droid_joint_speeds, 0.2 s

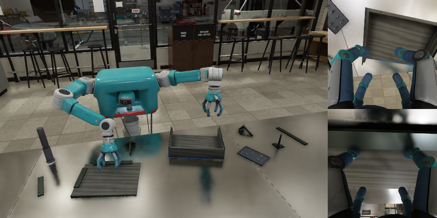R joints 98 38 -100 87 74 -61 40, 590 -133 38, 41 -6 -91, 74 60 29, 100, tips 0 -57 123, 55 0 123, 0 56 123, -56 0 123. L joints 88 77 -61 77 -82 104 -30, 517 446 245, 3 -1 -100, 63 -78 3, 60, tips 0 36 123, 37 0 123, 0 -37 123, -37 0 123. Torso joints 330. Base. Camera 1491 4 793, -88 16 -45, 19 98 -3

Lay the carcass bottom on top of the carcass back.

[0.01, 0.03, 0.00, 0.10, -0.03, -0.02, 0.07, 0.20, 0.000, 0.000, 0.000, 0.000, 0.000, 0.000, 0.000, 0.000, 0.000, 0.000, 0.000, 0.000, 0.00, 0.00, 0.00, 0.00, 0.00, 0.00, 0.00, 0.52, 0.000, 0.000, 0.000, 0.000, 0.000, 0.000, 0.000, 0.000, 0.000, 0.000, 0.000, 0.000, 0.000, 0.000, 0.000, 0.00]
